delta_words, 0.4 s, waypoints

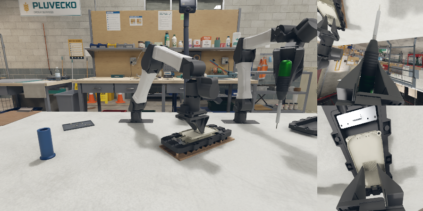R 165 250 660, 0 100 -1, 56 -1 -83, 35. L 435 57 602, -57 56 -59, 72 -1 -70, 35. Camera 312, 0 22 98, 100 0 0

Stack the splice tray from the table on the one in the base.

R left 2 down 4 away 3 close 1 L right 0 tipaway 0 close 10
